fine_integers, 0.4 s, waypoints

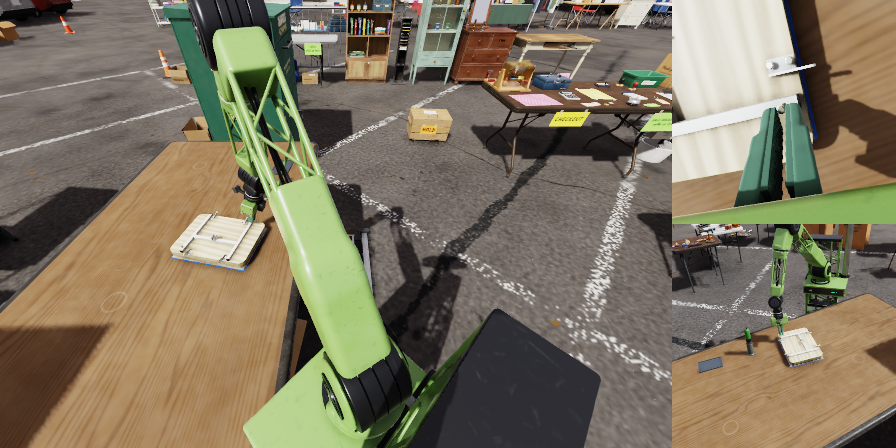R 782 -133 58, 24 18 -95, 56 -83 -2, 6. Base. Camera -2 138 790, 51 -49 -71, -70 -72 0
78190,-13257,5847,-28771,-8768,-4328,580,0,0,0

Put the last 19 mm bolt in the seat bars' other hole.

78204,-13261,5172,-28792,-8741,-4283,45,-1,1,0
